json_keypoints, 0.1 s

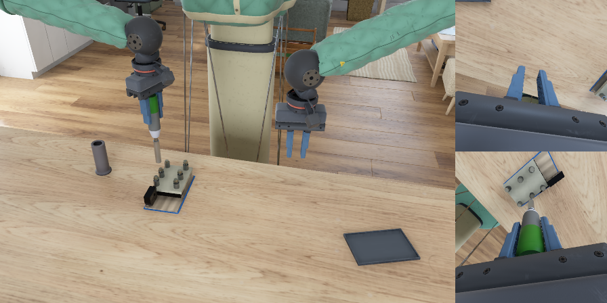R 573 -77 222, -1 0 -100, 94 -34 -1, 32. L 588 295 181, 0 0 -100, 15 -99 0, 22. Base. Camera 1413 334 721, -81 -21 -55, -24 97 0
{"right": {"points": [573.7, -76.9, 341.9, 548.8, -68.0, 222.1, 597.4, -85.6, 221.8]}, "left": {"points": [588.2, 294.8, 300.7, 591.5, 274.4, 180.7, 585.2, 315.5, 180.7]}, "base": [0.0, 0.0, 0.000]}

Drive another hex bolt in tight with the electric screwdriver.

{"right": {"points": [575.6, -77.8, 342.6, 566.4, -74.2, 222.6, 585.2, -81.0, 222.6]}, "left": {"points": [588.0, 294.7, 300.7, 591.4, 274.3, 180.7, 585.1, 315.5, 180.7]}}
